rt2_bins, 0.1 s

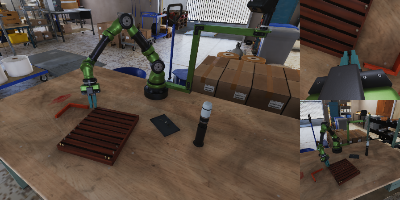R 382 -197 57, 22 20 -96, 68 -73 0, 11. Camera 871 459 586, -72 -42 -54, -51 86 1

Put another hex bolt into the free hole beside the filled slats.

0 129 134 133 124 130 133 195
